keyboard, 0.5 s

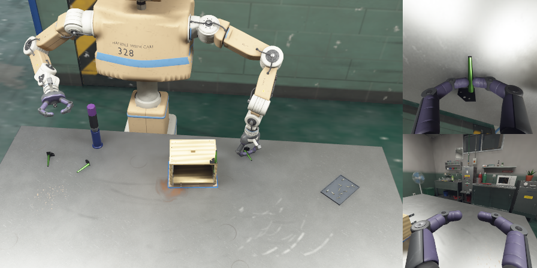R -522 1104 1338, 38 0 -93, -93 1 -38, 26, tips 0 -21 130, 0 21 131. L 250 1419 1462, -3 100 5, -91 0 -42, 4, tips 0 12 129, 0 -9 130. Base. Camera 1416, 2 66 75, 100 -3 0

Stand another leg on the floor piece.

R> d1 x1 L> a2 r33 s1 q2 j2 x4
